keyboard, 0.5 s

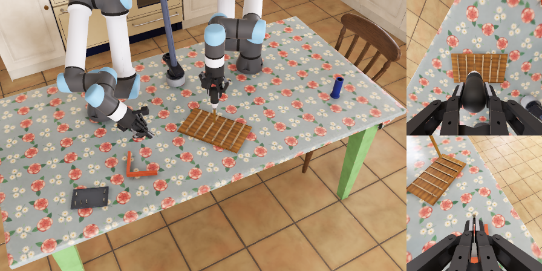R -239 1189 1115, 62 78 1, 4 -1 -100, 2. L 32 1098 1262, 1 100 -1, -89 1 45, 36. Camera 2151, -1 73 68, 100 1 0

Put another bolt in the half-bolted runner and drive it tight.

R> d85 f1 w42 i4 q29 l12 x2 L> x9
